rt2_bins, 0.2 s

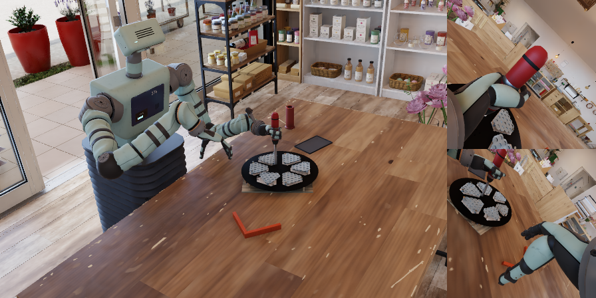R 542 -100 217, 1 0 -100, 82 57 1, 81, tips 13 -11 103, 18 87 105, 3 89 105. L 619 182 178, 64 -76 1, -76 -64 9, 0, tips 29 -53 87, 17 -30 58, 5 -30 57. Base. Camera 1442 -1170 1007, -55 68 -48, 80 60 -7

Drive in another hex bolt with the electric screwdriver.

0 128 128 128 128 128 128 0 128 128 128 128 128 128 128 128 128 127 129 128 128 128 128 255 128 128 128 128 128 128 128 128 128 128 128 128
